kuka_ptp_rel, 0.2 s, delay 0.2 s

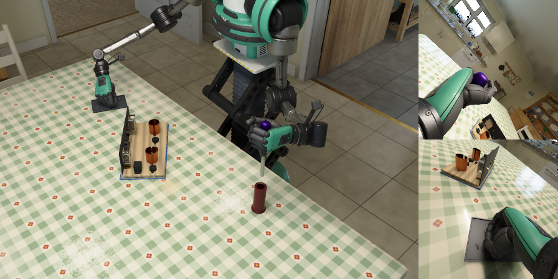R joints 30 38 -27 58 88 -71 -63, 474 -295 -1, -23 16 -96, 57 82 0, 0, tips 18 38 106, 19 51 108, 7 44 68, -10 41 61, -21 40 55. L joints 7 7 67 102 97 -88 17, 364 461 323, 49 -87 7, -86 -50 -12, 0, tips 35 -63 103, 20 -36 70, 5 -35 70, -9 -31 66, -21 -30 64. Torso joints 318. Base. Camera 989 1219 1069, -43 -64 -63, -83 56 -1

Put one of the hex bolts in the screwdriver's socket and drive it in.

R: PTP_REL {A1 0.00, A2 0.51, A3 0.01, A4 2.22, A5 0.28, A6 -1.61, A7 2.68}
L: PTP_REL {A1 0.71, A2 0.08, A3 -2.14, A4 1.35, A5 -0.18, A6 -0.31, A7 0.52}
